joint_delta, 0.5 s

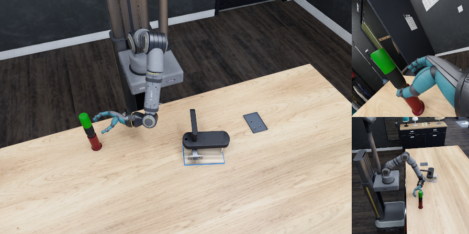R joints -6 52 -20 103 -66 79 -131, 393 -287 894, 24 -95 -19, -96 -26 8, 61, tips 13 3 104, 20 76 105, 5 76 105. Torso joints 504. Base. Camera 1124 -217 1789, -58 22 -79, 35 94 0

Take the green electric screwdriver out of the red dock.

R526517488469485480483501t500500500i500500500m500500500
